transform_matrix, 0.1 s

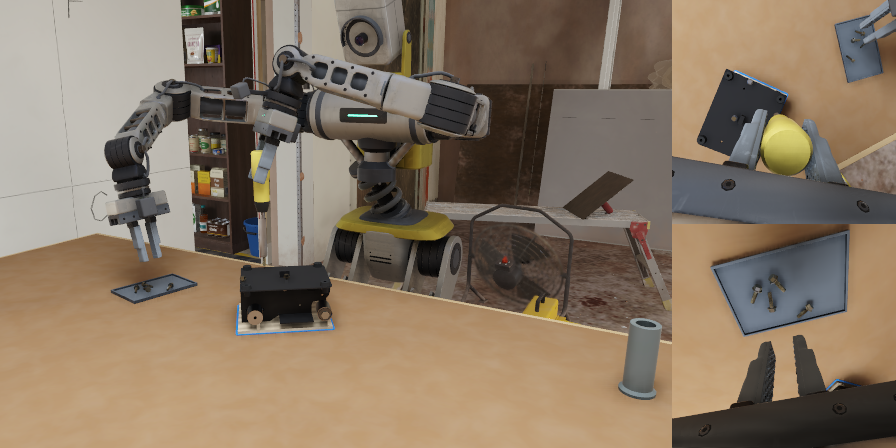R 489 -289 86, -1 23 -97, -98 20 6, 20. L 434 -50 259, 26 -22 -94, -65 -76 0, 34. Base. Camera 1280 602 418, -84 -48 -23, -50 87 0
right matrix: -0.212 -0.977 -0.011 0.489 -0.952 0.204 0.228 -0.289 -0.220 0.059 -0.974 0.086; gripper: 0.020
left matrix: 0.716 -0.647 0.262 0.434 -0.607 -0.762 -0.225 -0.050 0.345 0.002 -0.939 0.259; gripper: 0.034
base: 0.000 0.000 0.000

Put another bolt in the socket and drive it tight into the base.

right matrix: -0.533 -0.846 0.000 0.502 -0.841 0.530 0.106 -0.303 -0.089 0.056 -0.994 0.074
left matrix: 0.715 -0.648 0.263 0.434 -0.606 -0.762 -0.229 -0.050 0.349 0.004 -0.937 0.260; gripper: 0.024
